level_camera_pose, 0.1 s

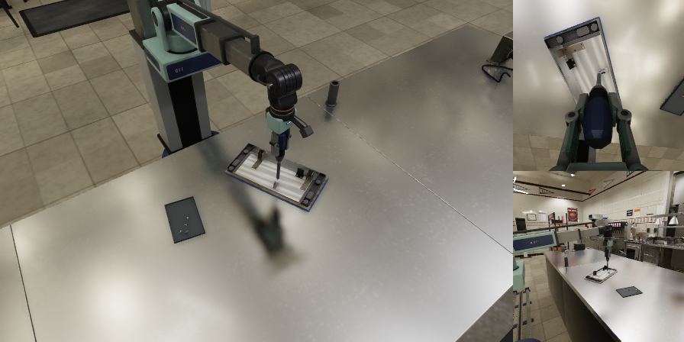R 65 704 726, 0 100 0, -72 0 -70, 30. Base. Camera 1647, -1 74 67, 100 1 0
R516676432500600500428500430030 B500500500

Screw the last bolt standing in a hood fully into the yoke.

R516678431500600499428500430001
